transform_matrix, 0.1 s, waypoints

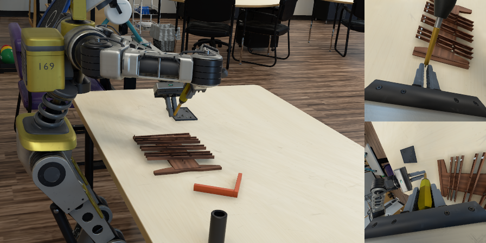R 431 13 958, 0 64 -77, 0 -77 -64, 31. L 427 133 832, 0 -61 -79, -100 0 0, 8. Base. Camera -263 -1587 1481, 37 86 -34, 93 -37 7
right matrix: 1.000 -0.002 0.000 0.431 -0.001 -0.767 0.641 0.013 -0.001 -0.641 -0.767 0.958; gripper: 0.031
left matrix: 0.003 -1.000 0.001 0.427 -0.794 -0.003 -0.607 0.133 0.607 0.001 -0.794 0.832; gripper: 0.008
base: 0.000 0.000 0.000

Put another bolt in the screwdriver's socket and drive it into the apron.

right matrix: 1.000 -0.002 -0.001 0.432 -0.001 -0.773 0.635 0.013 -0.002 -0.635 -0.773 0.959; gripper: 0.021
left matrix: 0.007 -1.000 0.001 0.427 -0.796 -0.007 -0.605 0.133 0.605 0.003 -0.796 0.832; gripper: 0.009
base: -0.001 0.000 0.000
